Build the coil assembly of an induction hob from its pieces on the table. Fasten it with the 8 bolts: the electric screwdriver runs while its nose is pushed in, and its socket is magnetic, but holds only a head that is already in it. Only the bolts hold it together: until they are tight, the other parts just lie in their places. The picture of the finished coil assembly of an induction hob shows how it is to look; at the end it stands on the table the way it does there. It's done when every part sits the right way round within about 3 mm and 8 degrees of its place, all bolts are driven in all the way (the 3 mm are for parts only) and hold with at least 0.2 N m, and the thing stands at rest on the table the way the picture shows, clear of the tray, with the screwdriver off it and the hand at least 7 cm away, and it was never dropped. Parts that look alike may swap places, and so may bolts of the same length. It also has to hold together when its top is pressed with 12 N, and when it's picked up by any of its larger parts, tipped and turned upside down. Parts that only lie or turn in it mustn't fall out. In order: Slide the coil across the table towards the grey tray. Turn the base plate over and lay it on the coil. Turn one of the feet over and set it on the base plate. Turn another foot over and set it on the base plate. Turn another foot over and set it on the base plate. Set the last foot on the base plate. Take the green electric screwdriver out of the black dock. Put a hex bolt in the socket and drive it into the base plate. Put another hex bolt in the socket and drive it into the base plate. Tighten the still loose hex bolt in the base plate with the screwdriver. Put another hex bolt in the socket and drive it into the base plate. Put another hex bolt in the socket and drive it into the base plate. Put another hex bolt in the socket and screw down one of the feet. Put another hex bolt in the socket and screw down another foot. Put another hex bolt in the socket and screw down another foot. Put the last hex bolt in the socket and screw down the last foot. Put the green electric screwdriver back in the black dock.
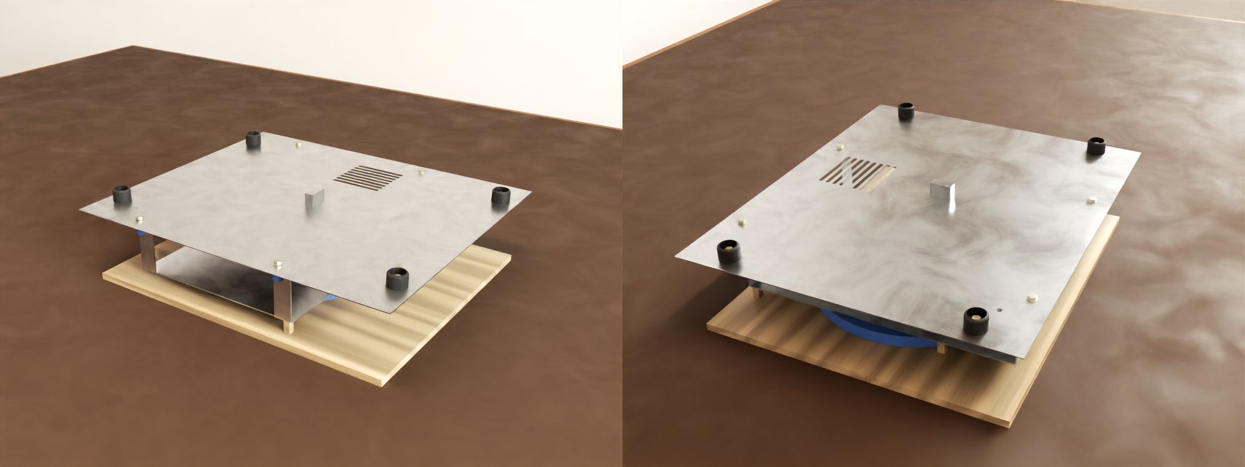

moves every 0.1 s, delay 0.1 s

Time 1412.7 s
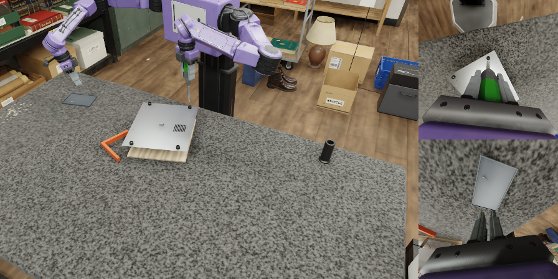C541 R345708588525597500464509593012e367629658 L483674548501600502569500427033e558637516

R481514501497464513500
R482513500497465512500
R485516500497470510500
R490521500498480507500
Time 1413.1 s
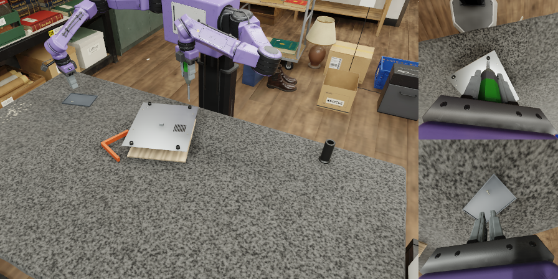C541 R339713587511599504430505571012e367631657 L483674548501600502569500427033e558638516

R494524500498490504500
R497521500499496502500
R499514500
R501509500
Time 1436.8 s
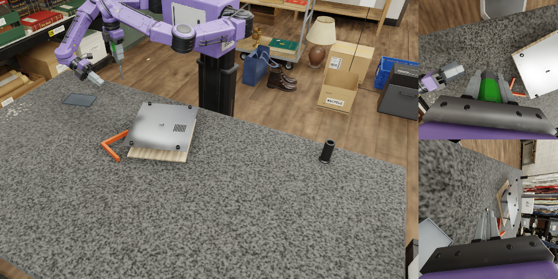C541 R376706585580551467546414478002e367631662 L404666576501600501569500427033e479630545

R517497500526520476500
R517497499526519476500
R517498499526519476500
R516498500525519476500
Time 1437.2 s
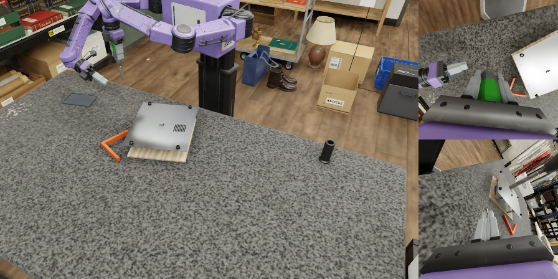C541 R382705584584538461511418444002e368631663 L404666576501600501569500427033e479630545

R516498500526518475500
R515497500526516474500
R515497499526514473500
R514497500526513473500
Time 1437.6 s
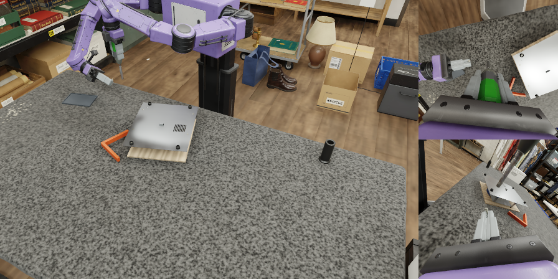C541 R387704584584527453478438425002e368632665 L404666576501600501569500427033e479630545

R514497499526513473500e501505506
R516497498525513474500
R520498494524512475500
R524498489519510481500
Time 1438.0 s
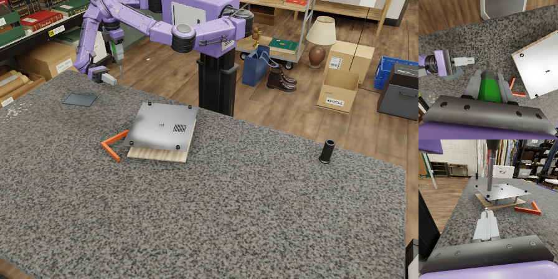C541 R393703583583514445448480417002e368633666 L404666576501600501569500427033e479630545

R527499485511506488500
R525499485
R520500487501501499500
R513499491
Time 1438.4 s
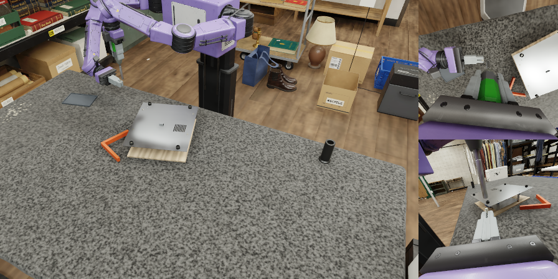C541 R401703578580509441441499419002e368634665 L404666576501600501569500427033e479630545

R509499494
R506499496
hold
hold
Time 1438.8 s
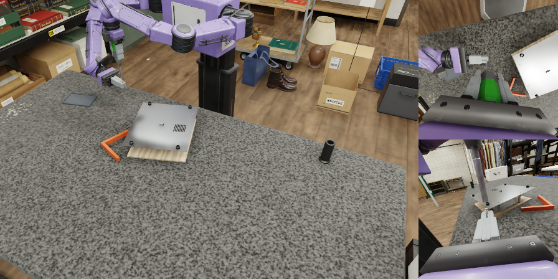C541 R404703576580510441441499420002e368634664 L404666576501600501569500427033e479630545

R500499500
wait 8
R501500500500500500509
hold
hold
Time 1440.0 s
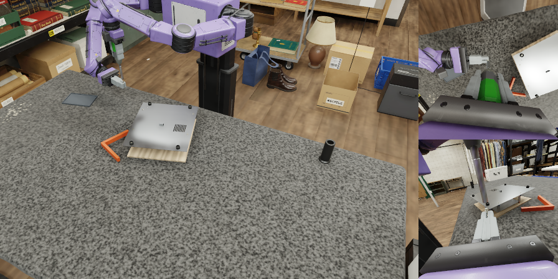C541 R404702576580510441441499420002e368634663 L404666576501600501569500427033e479630545

hold
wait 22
L500501501
L500503502
L500505502
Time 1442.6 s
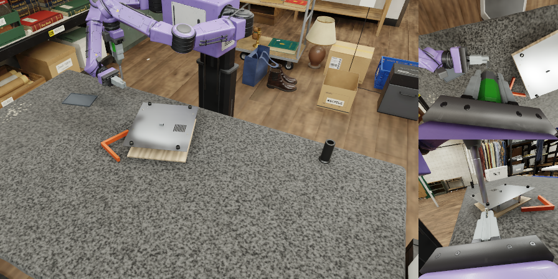C541 R404702576580510441441499420002e368634663 L404666576501600501569500427033e479630545

L500505501
R500499500 L500504501
L500503500
L500502500
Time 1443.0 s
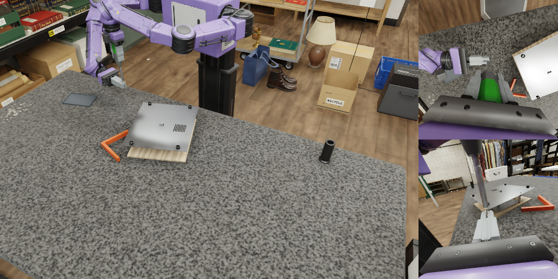C541 R404702576580510441441499420002e368634663 L403669577501600501569500427033e479631546

L500502500
L501503501
L501503501
L501503500
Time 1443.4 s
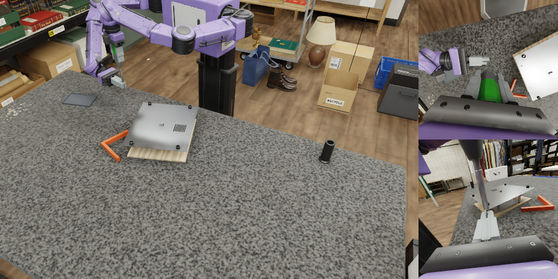C541 R404702576580510441441499420002e368634663 L403670577501600501569500427033e479632546

L501503500
R500499500500500499509 L501503500
L501503500
L501503500
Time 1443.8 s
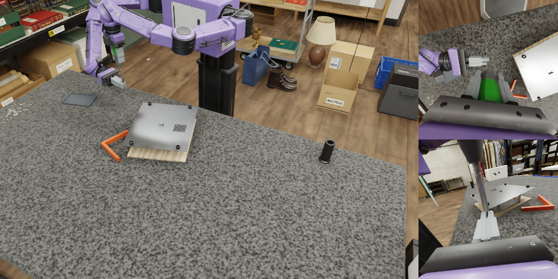C541 R404702576580510441441500419003e368634663 L404671577501600501569500427033e479632545

hold
R501498500 L501502500
L501503500
L501503499
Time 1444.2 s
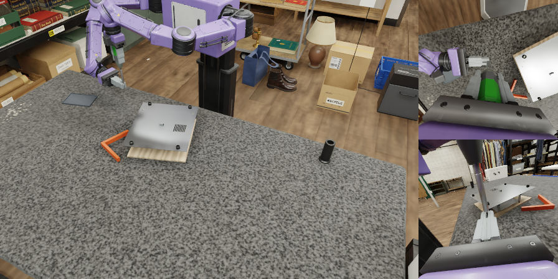C541 R404703576580510441441500420003e368634663 L404671577501600501569500427033e479633545

L501503499
L501503498
L501503498
L502502499
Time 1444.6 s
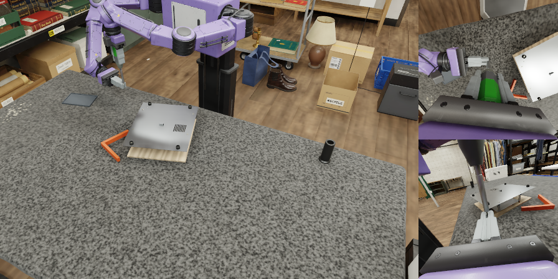C541 R404703576580510441441500419003e368634663 L404672576502600501569500427033e479633545

L503501500
L503501501
L502502502
L501502502
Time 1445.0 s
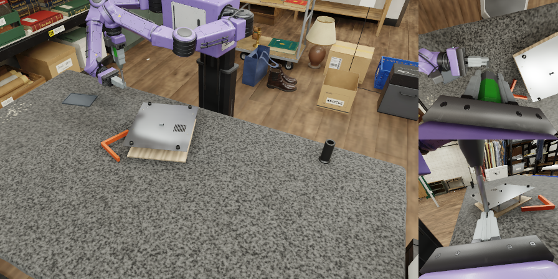C541 R405703576580510441441500419003e368634663 L404672576501600501569501427033e480633544

L500502502
L499500501
L500499500
L500498500
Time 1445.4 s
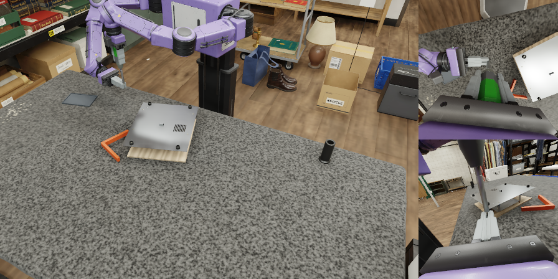C541 R404703576580510441441500419003e368634663 L404672576501600501569500427033e480633544

hold
hold
hold
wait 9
R500499500499500500514
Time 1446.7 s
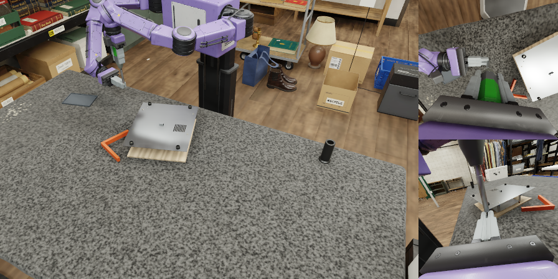C541 R404702576580510441441500419003e368634663 L404671576501600501569500427033e480633545

R500500500500500500509
hold
hold
hold
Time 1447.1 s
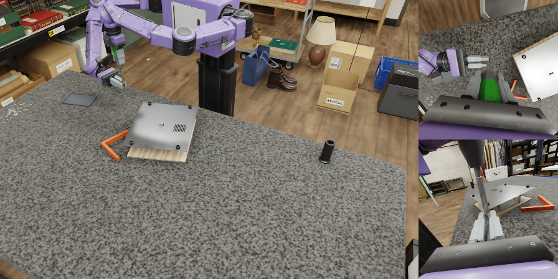C541 R404702576580510441441500419012e368634663 L404672576501600501569500427033e480633545

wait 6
R501499500
hold
hold
hold
hold
L501498500
R500500501 L501496500
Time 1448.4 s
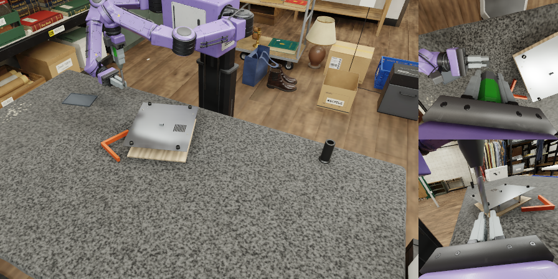C541 R404702576580510441441500419012e368634663 L404672576501600501569500427033e480633545

R497500502 L501492499e500499500
R493500505 L502488498
R487500509 L507488491
R482500513 L514489481
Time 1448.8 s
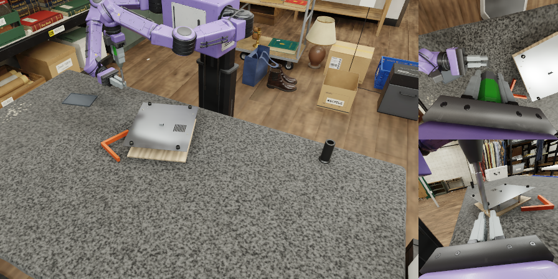C541 R403703577580510441441500419012e368634664 L404670576501600502569500427033e480632545

R478500516 L523493468e523500472
R477499517499499501500 L532496458
R482495515497494505500 L537498451e538507463
R489491513494487509500e499491496 L540499448
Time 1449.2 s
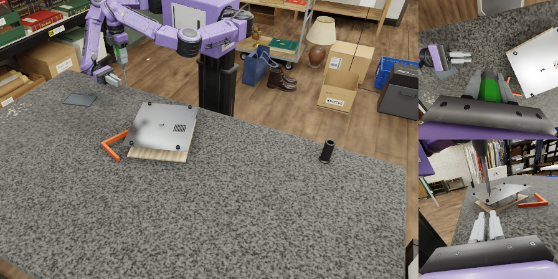C541 R397703581580510441441500420012e368634668 L409667569501600501569500427033e486632536

R494487512491480515500 L541500448
R495484513489475519500 L541499447e545505471
R493483514487472522500 L541500447
R492483516487470523500 L540499448e544506479
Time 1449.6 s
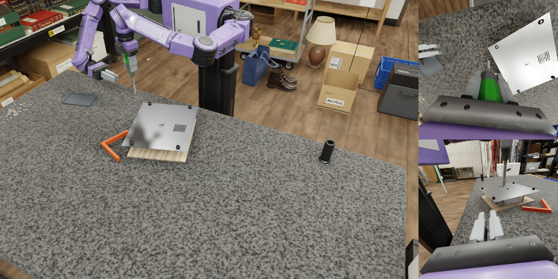C541 R393699587588518456459484410012e368630666 L424667549501600501569501427033e502634524

R491484516488471525500 L539499448
R490484516489472527500e502478500 L538500449e541507486
R488485515490473529500 L538502448
R487485515491474530500 L539503448
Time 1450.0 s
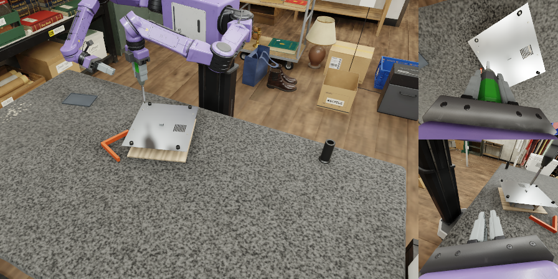C541 R389693592590540483498464407012e368622664 L438667531501600502569501427033e517636517

R486485514491475531500 L540503447e540507493
R485485514491477532500 L541502447e539502495
R483484513491479534500e507484524 L541502447
R482483512492481535500 L541501447
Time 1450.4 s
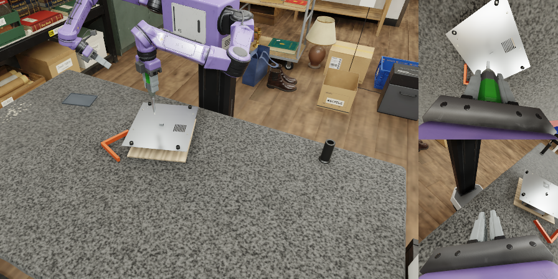C541 R385688597571570501539462416012e370615669 L451669512501600502569501427033e531638514

R482483510492484536500 L540502448
R482483508493486536500 L538502449
R483484507493487534500 L533503455e521496501
R485485507494489531500e506506524 L529502461
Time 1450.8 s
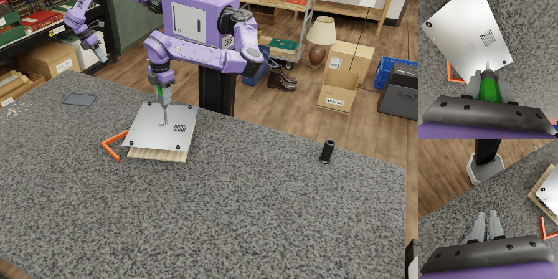C541 R378682601535593505568478430012e373611679 L465670493501600502569501427033e542639514

R488487506495491524500 L522501470
R491491505496494518500 L516500478
R494494503498496510500 L509501487
L505502492
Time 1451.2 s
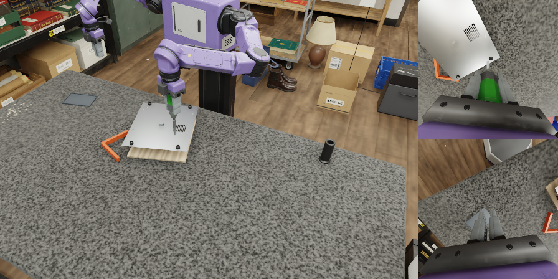C541 R374678603504600501579497439012e375613686 L473671481501600502569501427033e547638514

L503504496
R501500500 L502504499
L501504500
L500504501
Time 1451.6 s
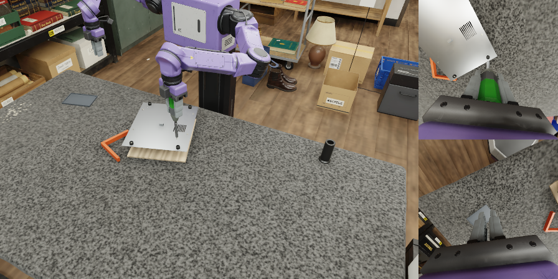C541 R373677603500600500581500441012e375614687 L475672479501600502569501427033e547639514

L500504501
L500504501
L500503501
hold
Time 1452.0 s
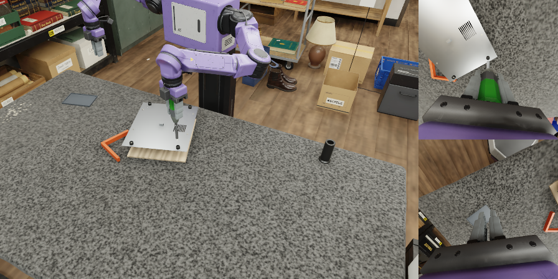C541 R373677603500600500581500441012e375614687 L475674479501600502569500427033e548640515

hold
hold
hold
hold
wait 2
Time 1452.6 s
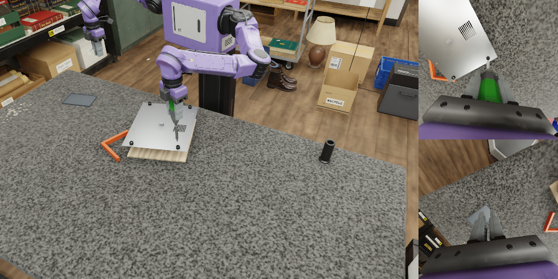C541 R373677603500600500581500441012e375614687 L475675479501600502569500427033e548640515

hold
hold
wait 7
L500501501
L500503501
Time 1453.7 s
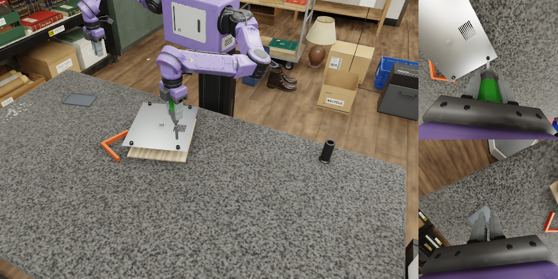C541 R373677603500600500581500441012e375614687 L475675479501600502569500427033e548640515

L501505501
L501505501
L501506502
L501506502
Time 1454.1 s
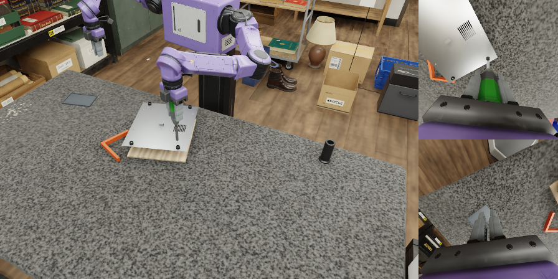C541 R373677603500600500581500441012e375614687 L475676479501600501569500427033e548641515

L501506502
L501505501
L501505502
L501506501
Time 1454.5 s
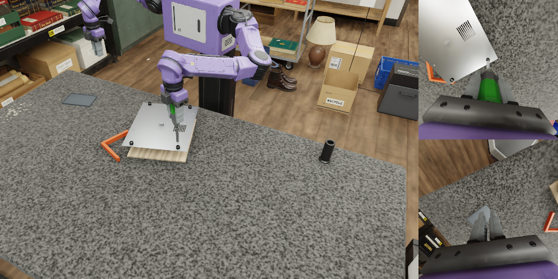C541 R373677603500600500581500441012e375614687 L475679480501600502569500427033e549642515

L500506501
L500505500
L500504501
hold
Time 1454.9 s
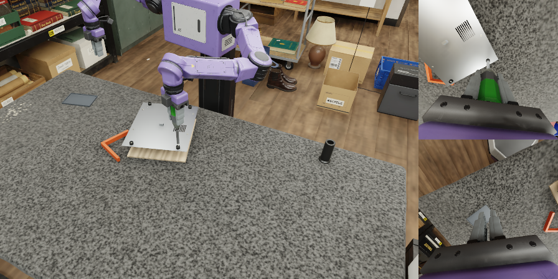C541 R373677603500600500581500441012e375614687 L475681480501600502569500427033e549643515

L500502501
L500501500
hold
L501501499e499505501
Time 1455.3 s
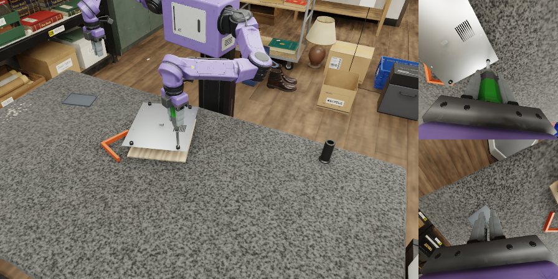C541 R373677603500600500581500441012e375614687 L475683480501600502569501427033e549643515

hold
L501502500
L501502501
L500503501
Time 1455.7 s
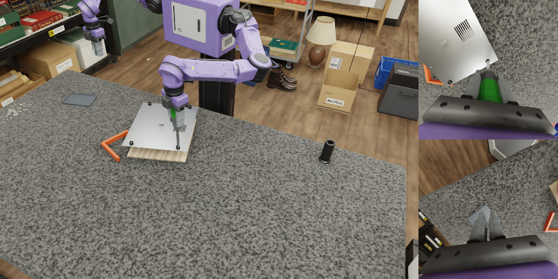C541 R373677603500600500581500441012e375613687 L476683480501600502569501427033e549644516

L500504501
L499504501
hold
L498503500
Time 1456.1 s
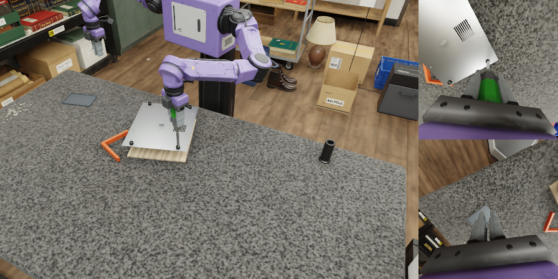C541 R373677603500600500581500441012e375613687 L476683480501600501569500427033e549645516

L499503499
L500503498
hold
L502499499
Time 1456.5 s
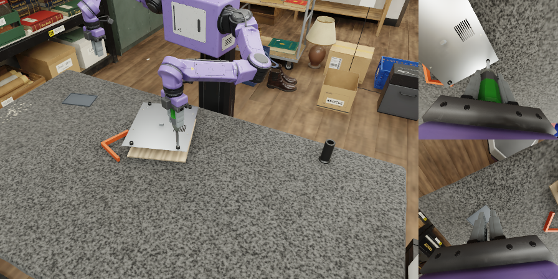C541 R373677603500600500581500441012e375614687 L475684480501600502569500427033e549645516

L502497502
hold
L500498503
hold
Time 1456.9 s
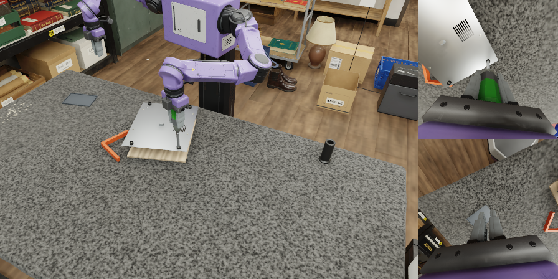C541 R373677603500600500581500441012e375613687 L476684480501600501569500427033e550645516

L498499501
hold
L499499500
L500499499
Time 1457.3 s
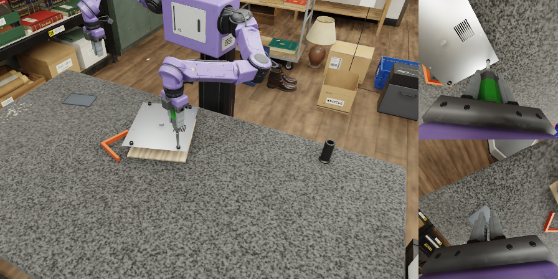C541 R373677603500600500581500441012e375613687 L475684480501600502569501427033e549645516

L501499498
hold
L502499499
L502500500
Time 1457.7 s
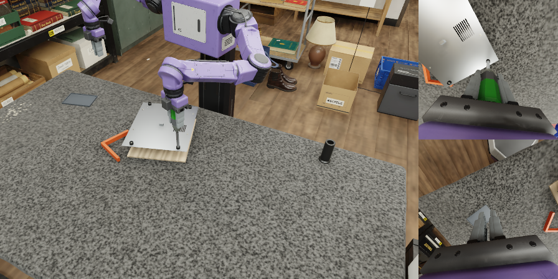C541 R373677603500600500581500441012e375613687 L475684480501600502569501427033e549645516

hold
L501501502
L500501502
L499501502
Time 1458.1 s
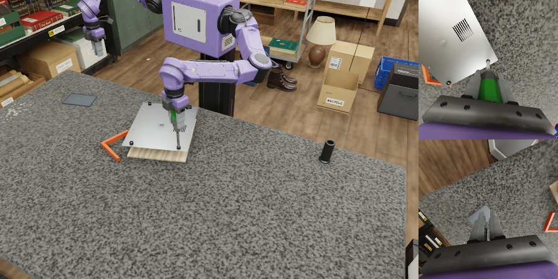C541 R373677603500600500581500441012e375613687 L476685480501600501569501427033e550645516

L498501501
L497501499
L497501498
L499501497
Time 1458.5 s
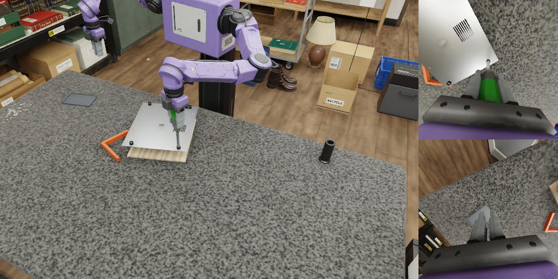C541 R373677603500600500581500441012e375613687 L476685480501600501569500427033e549645516

L501501497
L503501498
L504501499
L503501501
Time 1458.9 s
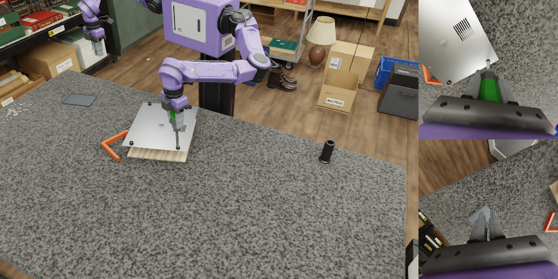C541 R373677603500600500581500441012e375613687 L475685479501600502569501427033e549645516

L502501503
L500501503
L498502503
L497501501
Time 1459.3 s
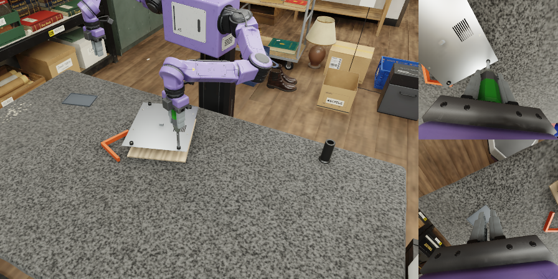C541 R373677603500600500581500441012e375613687 L476685480501600501569500427033e550645516

L496501499
L497501497
L499501496
L501501497
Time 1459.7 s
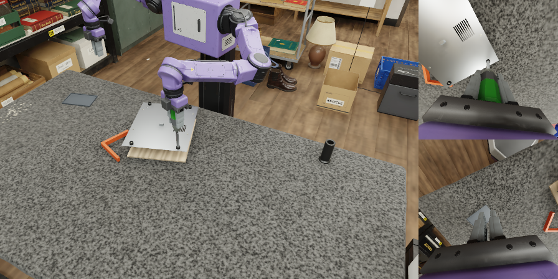C541 R373677603500600500581500441012e375613687 L475685480501600502569500427033e549644516

L503501498
L503501500
L503501501
L501501501
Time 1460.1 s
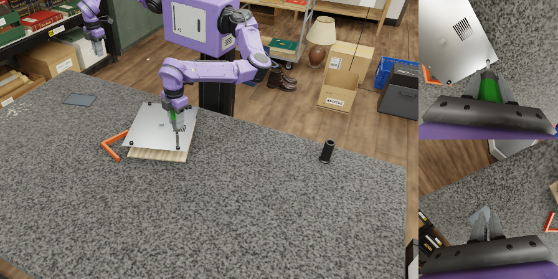C541 R373677603500600500581500441012e375613687 L475685479500600502569501427033e549644516

L500501501
hold
hold
hold
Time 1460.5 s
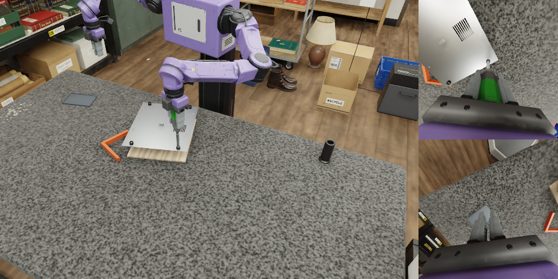C541 R373677603500600500581500441012e375613687 L476685480501600501569500427033e550644516

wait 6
L500502500
L500503500
hold
L500503500
hold
hold
hold
L501503501
Le500505501
